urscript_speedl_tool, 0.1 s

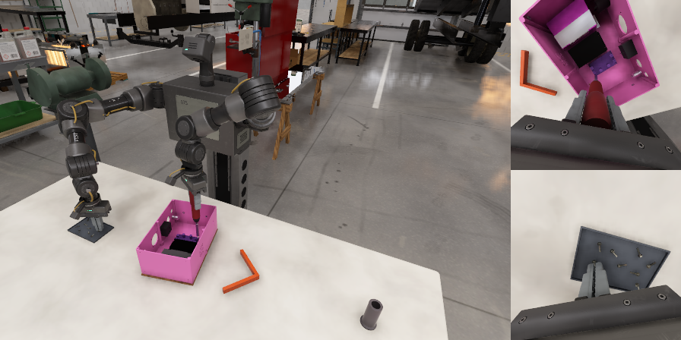R -590 823 851, 0 100 0, -100 0 -7, 2. L -188 642 802, 0 100 0, -56 0 83, 35. Base. Camera 838, 2 53 85, 100 -4 0

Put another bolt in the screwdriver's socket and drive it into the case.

speedl(in_tool([0.000, 0.000, 0.000, 0.00, 0.00, 0.00]), a=5) # right
rq_move(255) # right
speedl(in_tool([0.002, 0.001, 0.010, 0.00, 0.00, 0.00]), a=5) # left
rq_move(204) # left
set_base([0.000, 0.000, 0.00])
